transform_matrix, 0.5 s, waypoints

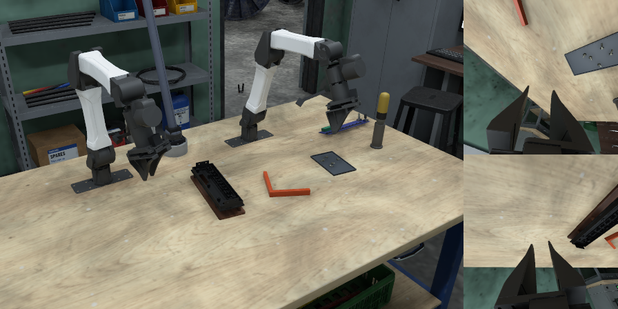R 342 -250 150, 33 16 -93, -42 91 1, 28. L 461 354 187, 44 3 -90, -56 79 -25, 42. Camera 1456 -687 853, -74 48 -48, 54 84 0
right matrix: -0.846 -0.420 0.330 0.342 -0.387 0.908 0.163 -0.250 -0.368 0.010 -0.930 0.150; gripper: 0.028
left matrix: -0.699 -0.561 0.443 0.461 -0.612 0.790 0.034 0.354 -0.369 -0.248 -0.896 0.187; gripper: 0.042

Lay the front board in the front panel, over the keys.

right gripper: 0.027
left matrix: -0.387 -0.798 0.462 0.391 -0.806 0.536 0.252 0.515 -0.449 -0.274 -0.850 0.178
